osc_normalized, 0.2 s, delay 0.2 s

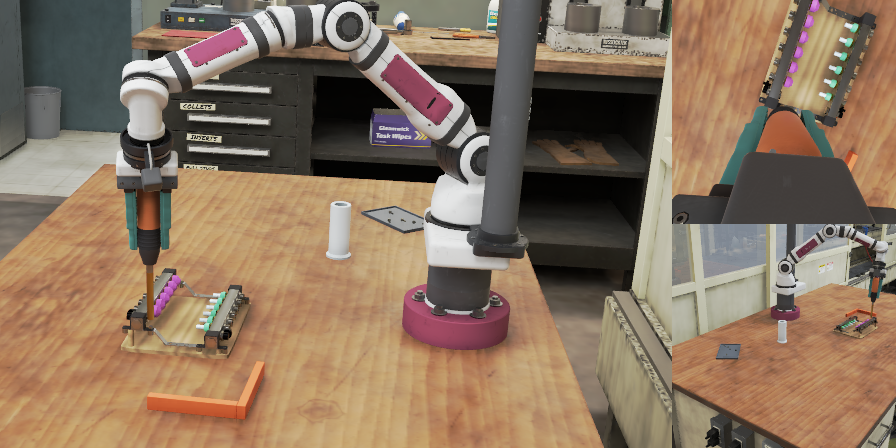R 461 152 174, 5 -27 -96, -98 -20 0, 32. Camera 150 1472 652, 3 -95 -31, -100 -5 5

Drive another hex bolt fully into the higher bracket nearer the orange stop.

[0.047, -0.178, 0.062, 0.002, 0.000, 0.016, 1.00]
